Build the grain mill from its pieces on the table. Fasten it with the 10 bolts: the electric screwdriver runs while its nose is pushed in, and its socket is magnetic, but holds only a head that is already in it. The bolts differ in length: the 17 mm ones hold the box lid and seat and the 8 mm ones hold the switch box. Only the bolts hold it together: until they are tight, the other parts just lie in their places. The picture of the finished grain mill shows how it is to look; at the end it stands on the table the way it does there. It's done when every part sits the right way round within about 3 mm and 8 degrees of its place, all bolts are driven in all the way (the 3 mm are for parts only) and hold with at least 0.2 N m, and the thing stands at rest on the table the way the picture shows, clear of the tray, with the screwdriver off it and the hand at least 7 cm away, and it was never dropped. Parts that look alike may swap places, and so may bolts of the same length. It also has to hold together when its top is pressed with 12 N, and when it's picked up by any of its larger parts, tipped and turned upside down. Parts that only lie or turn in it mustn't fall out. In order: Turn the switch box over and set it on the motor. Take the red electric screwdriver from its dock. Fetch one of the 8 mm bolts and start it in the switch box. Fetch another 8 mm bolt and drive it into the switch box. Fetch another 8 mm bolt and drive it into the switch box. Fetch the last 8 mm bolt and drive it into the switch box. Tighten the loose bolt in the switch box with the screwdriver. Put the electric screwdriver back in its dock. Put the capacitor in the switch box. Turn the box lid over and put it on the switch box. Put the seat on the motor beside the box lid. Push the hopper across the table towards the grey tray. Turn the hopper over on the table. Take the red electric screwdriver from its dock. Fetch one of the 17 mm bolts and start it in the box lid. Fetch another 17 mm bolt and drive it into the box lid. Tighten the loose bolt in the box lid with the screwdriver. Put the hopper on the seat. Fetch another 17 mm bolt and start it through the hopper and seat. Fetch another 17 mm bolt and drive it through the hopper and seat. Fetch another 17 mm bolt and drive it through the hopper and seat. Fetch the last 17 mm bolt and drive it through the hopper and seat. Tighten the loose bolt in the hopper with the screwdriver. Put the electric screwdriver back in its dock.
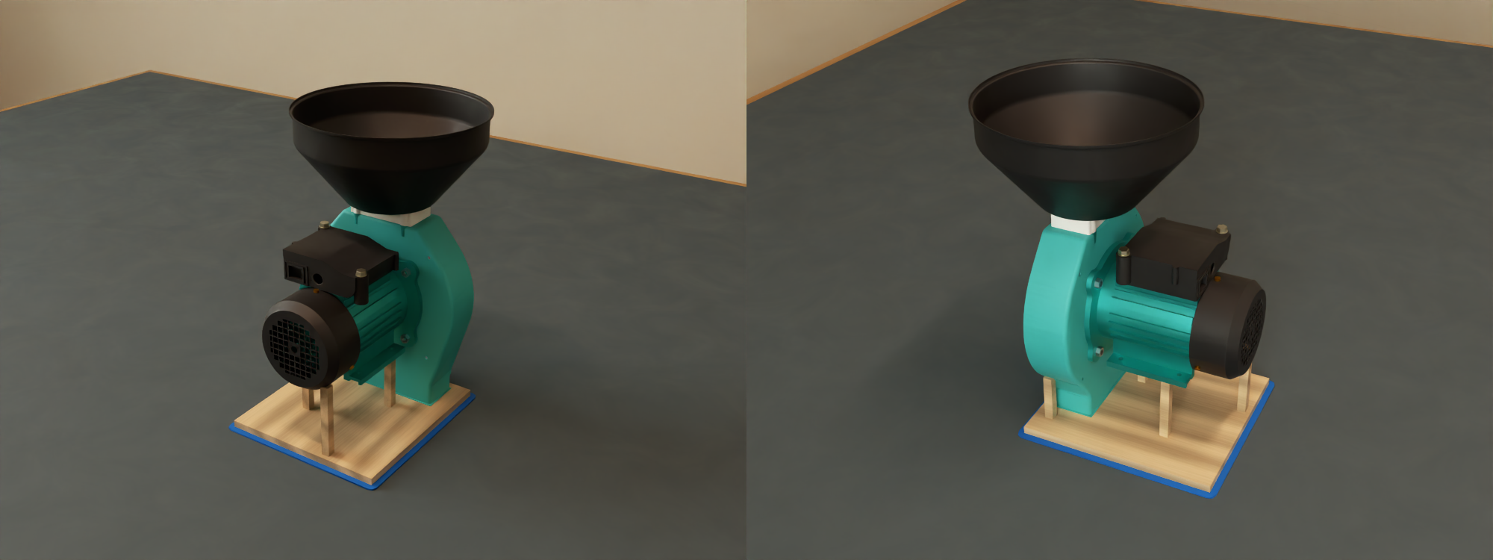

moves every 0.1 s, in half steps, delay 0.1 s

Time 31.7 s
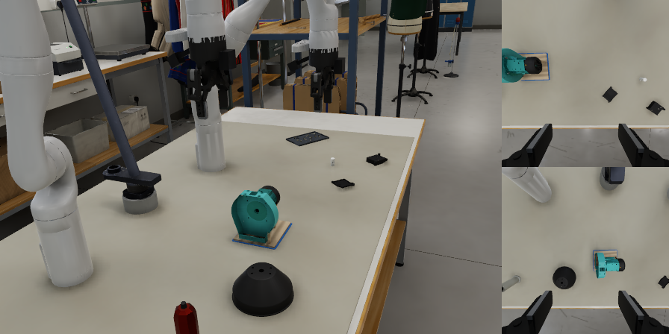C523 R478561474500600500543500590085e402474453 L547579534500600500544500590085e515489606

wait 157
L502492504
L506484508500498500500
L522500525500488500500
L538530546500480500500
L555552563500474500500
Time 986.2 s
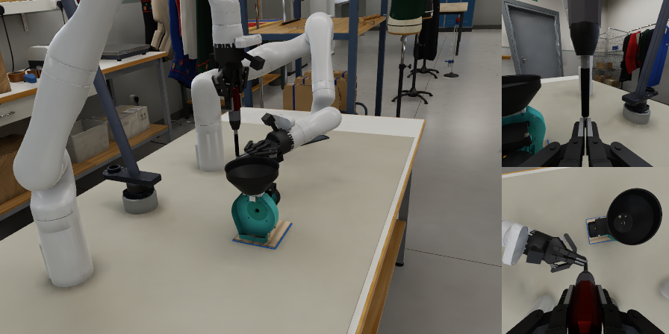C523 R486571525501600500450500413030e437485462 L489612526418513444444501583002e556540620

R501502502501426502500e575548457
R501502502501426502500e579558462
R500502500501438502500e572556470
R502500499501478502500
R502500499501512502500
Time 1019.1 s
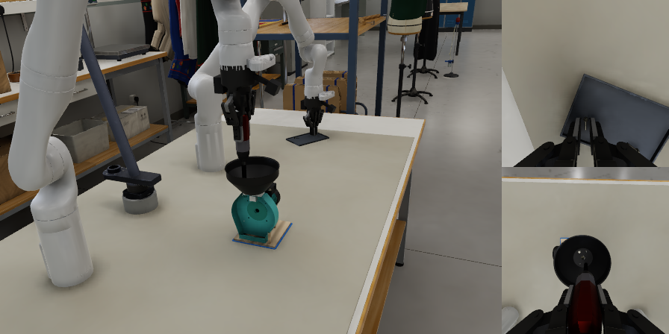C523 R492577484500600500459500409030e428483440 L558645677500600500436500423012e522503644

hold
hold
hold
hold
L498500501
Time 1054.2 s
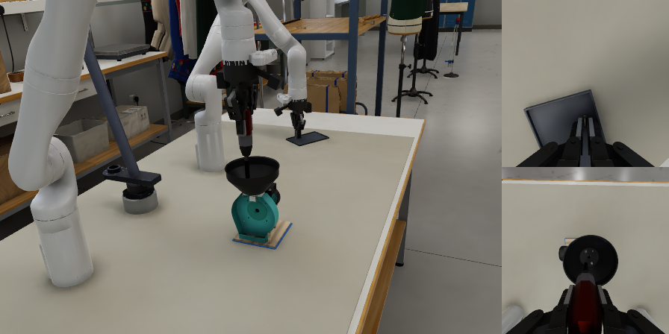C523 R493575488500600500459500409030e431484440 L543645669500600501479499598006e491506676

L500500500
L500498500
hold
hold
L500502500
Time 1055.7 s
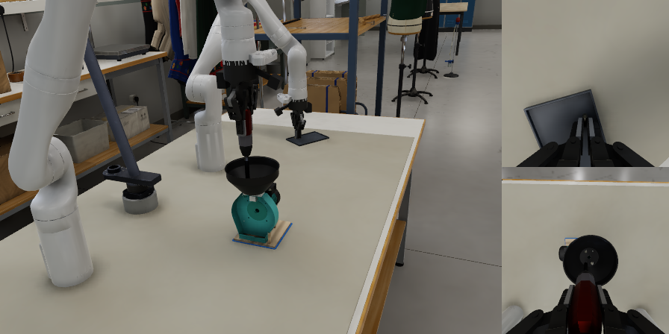C523 R493575488500600500459500409030e431484440 L543645669500600501479499598006e491506676

hold
hold
hold
hold
R500500500 L500502500500500500494
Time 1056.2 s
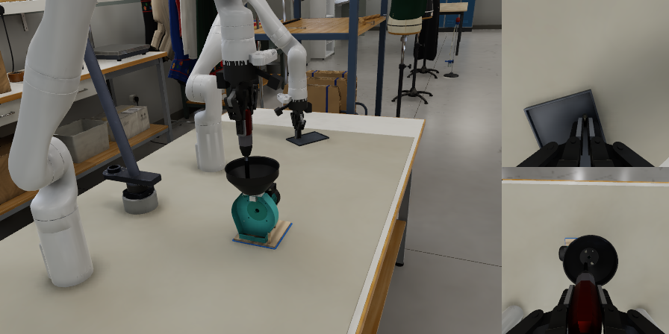C523 R493575488500600500459500409030e431484440 L543645669500600501479499598006e491506676

R500502500
R502506499
R502508499
R500510500
R500512500
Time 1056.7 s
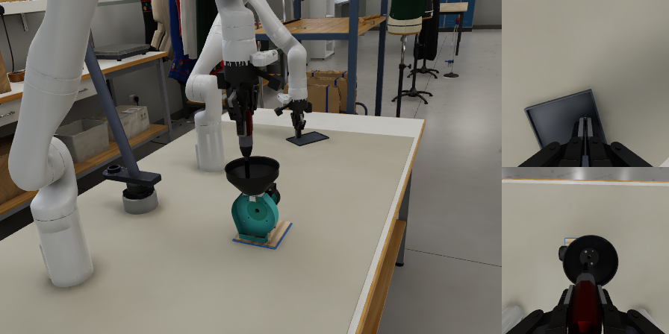C523 R493575488500600500459500409030e432484440 L543645669500600501479499598002e491506676

R500514500
R500514500
R500514500 L500498500
R499516498 L500486500
R499518498 L503472501
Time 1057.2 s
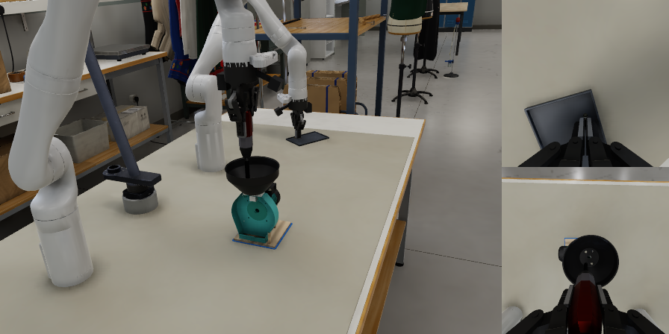C523 R493576488500600500459500409030e432484440 L543645669500600501479499598002e491506676

L503468501
L500476500498500501500
L500488500
hold
hold
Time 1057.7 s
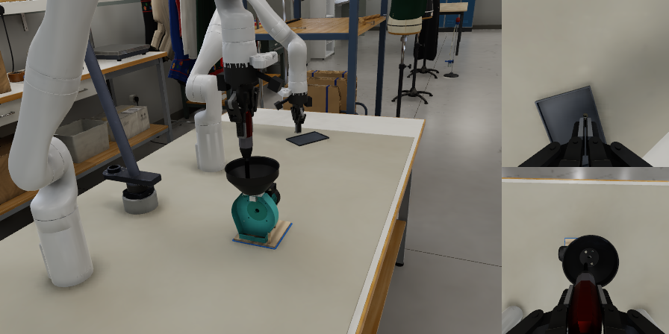C523 R493576488500600500459500409030e432484440 L543639669500600500479500598002e488503674

L500500500
hold
hold
L500496500
L499484498
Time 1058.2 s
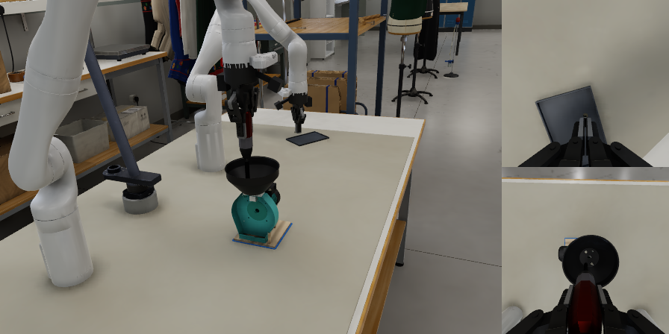C523 R493576488500600500459500409030e432484440 L543639669500600500479500598002e488503674

L502472490498500501500
L505468467494498507500
L506470440491496513500
L510478416489494518500
L513486402488492521500
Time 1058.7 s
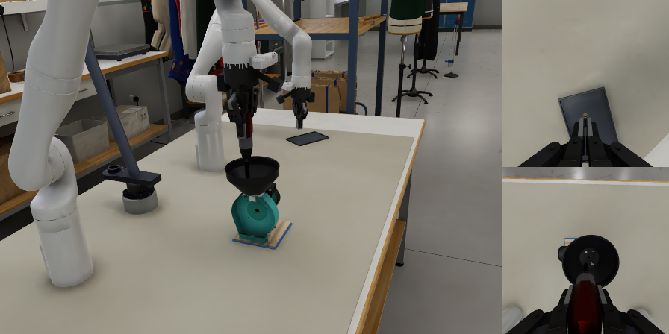C523 R493577488500600500459500409030e432484440 L544632660494600496477503597002e488501672

L512490396485494524500
L510486395485494524500
L507486394485494524500
L506486392487494524500
L507488394485494524500
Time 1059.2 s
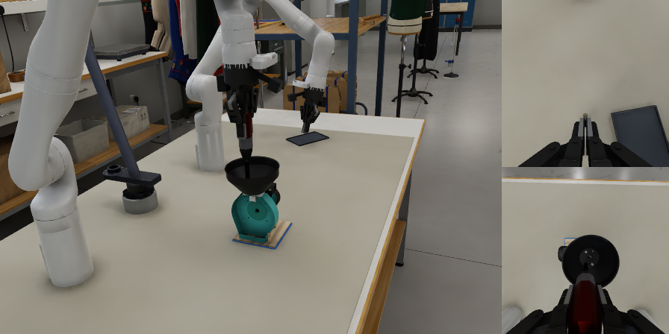C523 R493577488500600500459500409030e432484440 L547628633474595483470509595002e504505667

L510486395485494524500
L510486395487494525500
L509486393487494525500
L503488395487494524500
L497488401487494524500
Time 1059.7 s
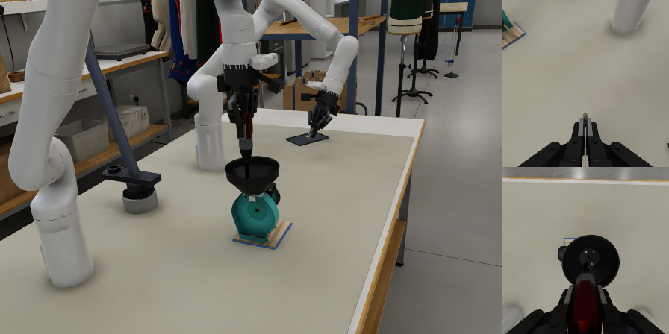C523 R493577488500600500459500409030e432484440 L549624605456585471462512592002e523513660

L488486405487494524500
L480484408487494525500
L475482410487494525500
L469484413487494525500
L462486416487494525500
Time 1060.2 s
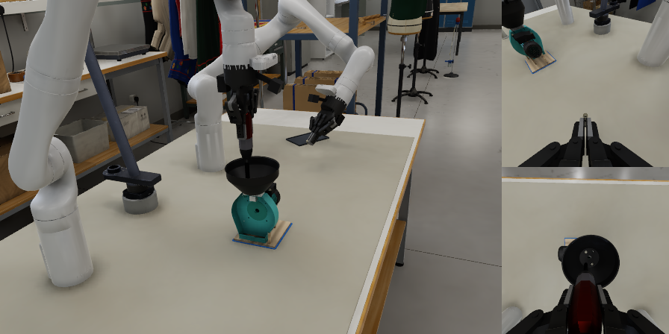C523 R493577488500600500459500409030e432484440 L545620580440569460455512588002e536523652

L455488419487496525500
L445486422489496525500
L438484425489496525500
L429482429489496525500
L426484433489496525500
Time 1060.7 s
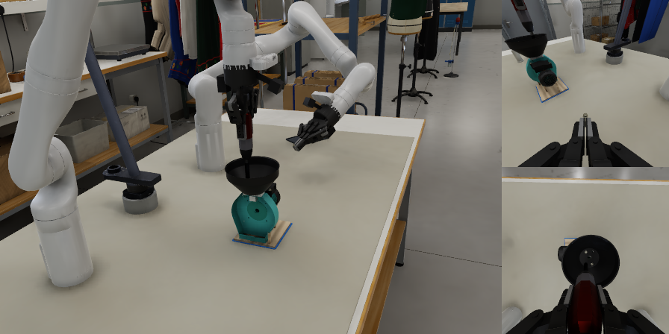C523 R493577488500600500459500409030e432484440 L530617559428550452449510586002e544532648

L421486432489496525500
L418488434490496526500
L418486434490496526500
L419486433489496525500
L420488435491496524500
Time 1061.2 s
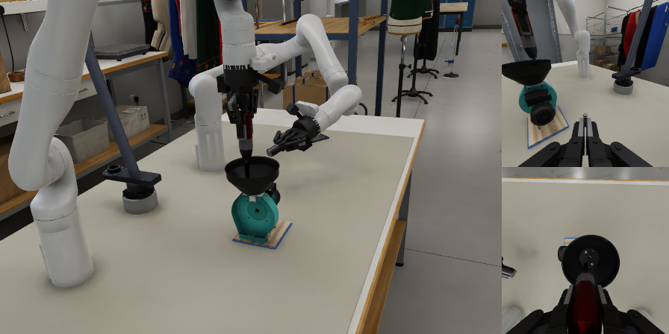C523 R493577488500600500459500409030e432484440 L509613541420527446445504584002e550543644

L423490441492498521500
L431494450493498514500
L444498459495498509500
R500508500 L459502472
L472502482
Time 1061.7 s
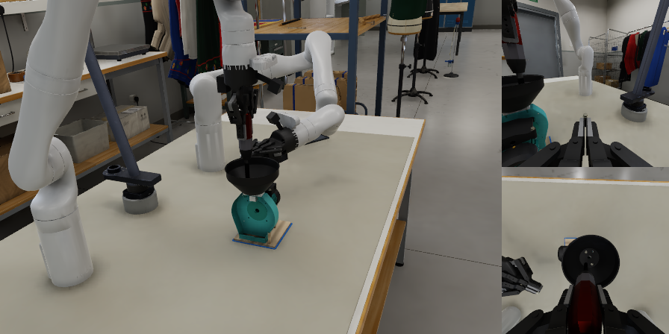C523 R493577488500600500460500408030e432484440 L491612528418512444444501583002e557556637

L488502492
hold
hold
hold
hold
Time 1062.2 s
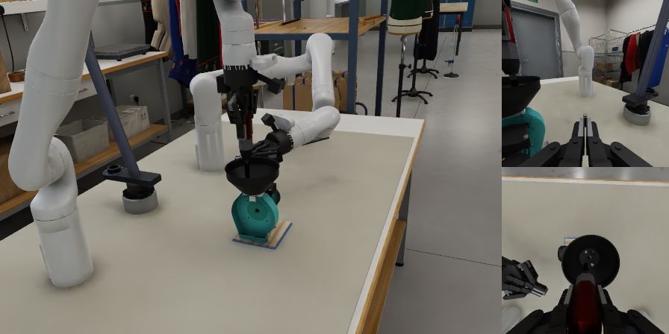C523 R493577488500600500460500408030e432484440 L488612526418512444444501583002e558558636

hold
L500500500
hold
hold
hold
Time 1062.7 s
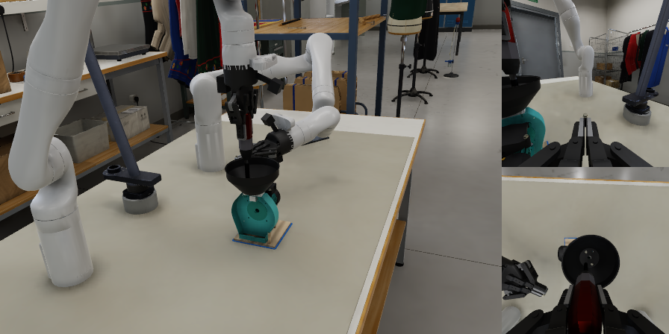C523 R493577488500600500460500408030e432484440 L488612526418512444444501583002e558558636

hold
hold
hold
hold
hold
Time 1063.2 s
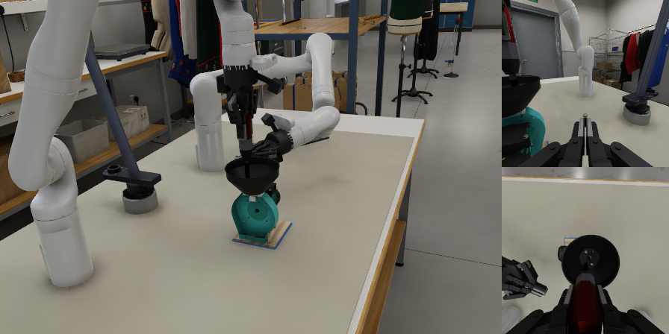C523 R493577488500600500460500408030e432484440 L488612526418512444444501583002e558558636

hold
hold
hold
hold
hold
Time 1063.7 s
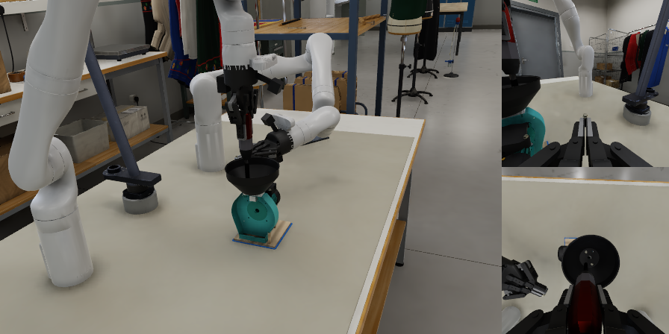C523 R493577488500600500460500408030e432484440 L488612526418512444444501583002e558558636

hold
hold
R502504499
R502500499
R500500500
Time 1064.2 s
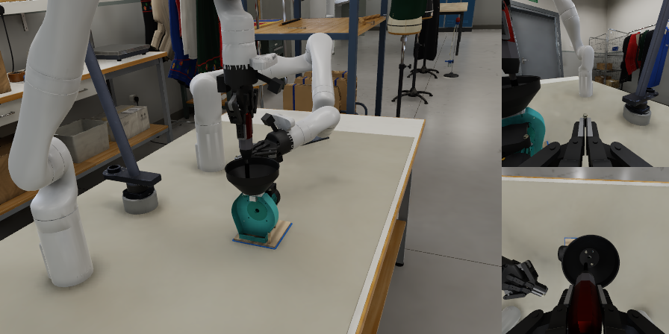C523 R493577488500600500460500408030e432484440 L488612526418512444444501583002e558558636

R500500500
R500498500
hold
R500498500
hold
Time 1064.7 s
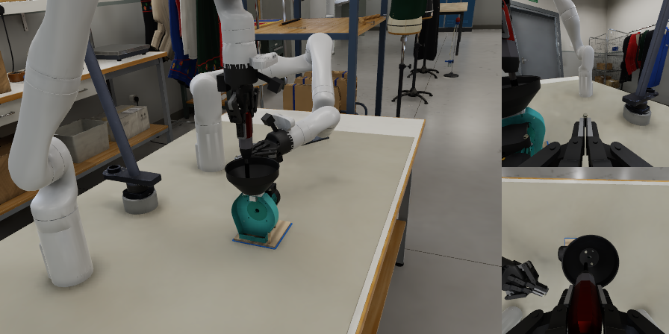C523 R493577488500600500459500409030e432484440 L488612526418512444444501583002e558558636

R500502500
R501504502
R501506502e506504493
R500508500
R500510500
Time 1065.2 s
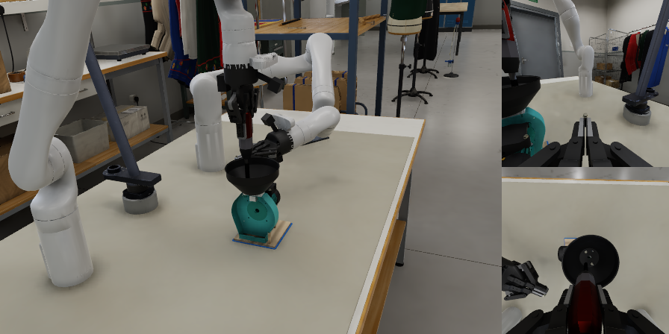C523 R493577488500600500459500409030e432484440 L488612526418512444444501583002e558558636

R500512500
hold
R500510500
hold
hold
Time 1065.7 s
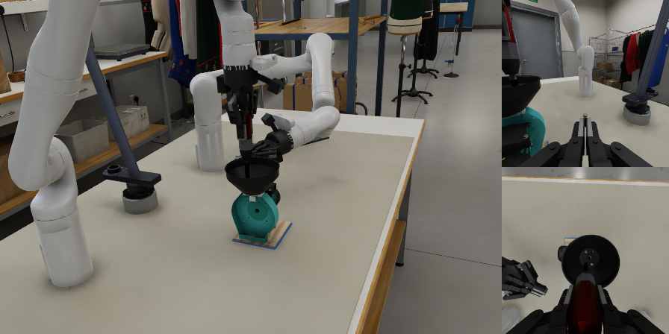C523 R493578488500600500460500408030e433485440 L488612526418512444444501583002e558558636

hold
hold
hold
hold
hold
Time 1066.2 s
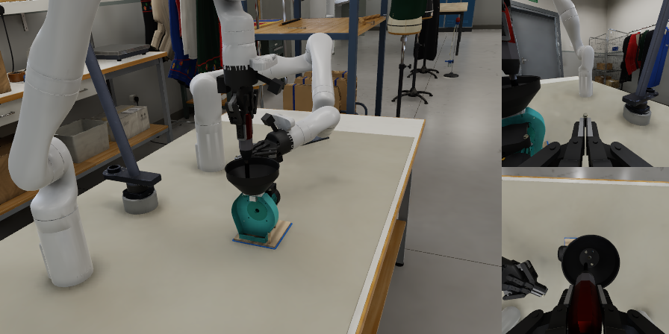C523 R493578488500600500460500408030e433485439 L488612526418512444444501583002e558558636

R502506499
R500502500
R500500500
R500498500
hold
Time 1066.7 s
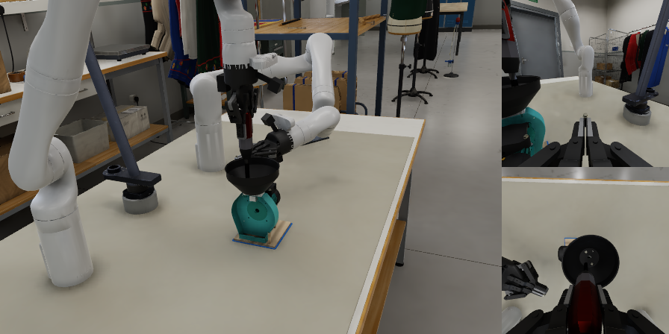C523 R493577488500600500459500409030e432485440 L488612526418512444444501583002e558558636

R502500499
hold
hold
R500502500
R500504500
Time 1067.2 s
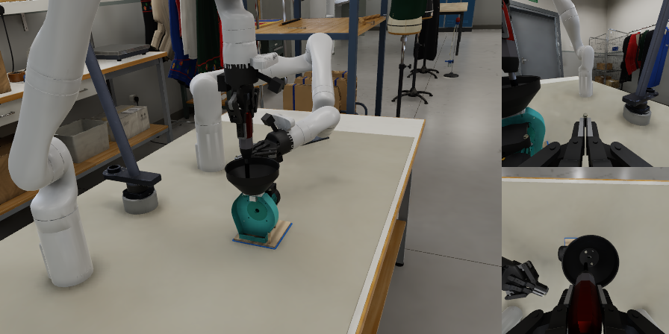C523 R493577488500600500459500409030e433485439 L488612526418512444444501583002e558558636

R500506500
R502508499
R500510500
R500512500
hold
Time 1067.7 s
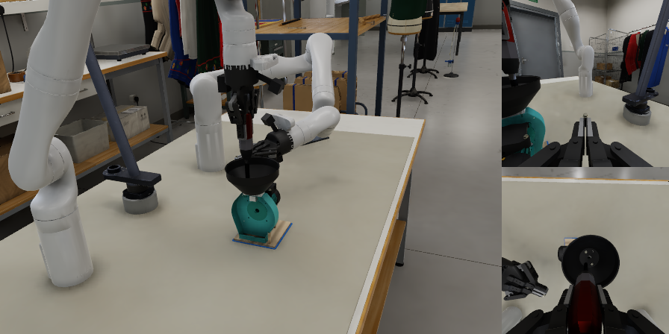C523 R493577488500600500459500409030e433485439 L488612526418512444444501583002e558558636

R500510500
hold
hold
hold
hold
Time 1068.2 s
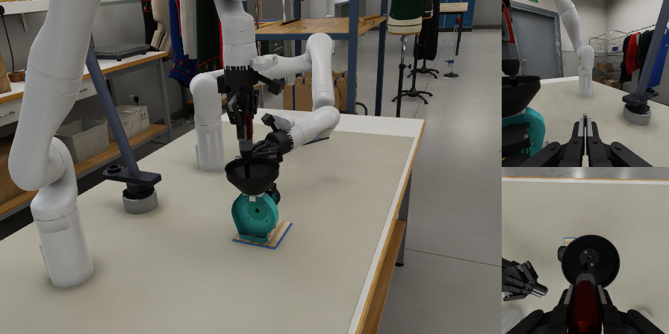C523 R493578488500600500459500409030e433485440 L488612526418512444444501583002e558558636

hold
hold
hold
hold
hold
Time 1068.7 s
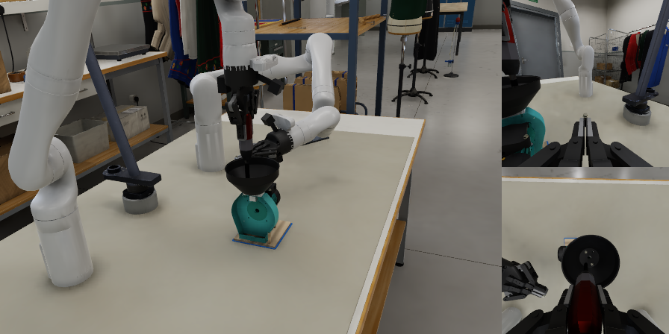C523 R493578488500600500459500409030e433485440 L488612526418512444444501583002e558558636

hold
hold
hold
hold
hold
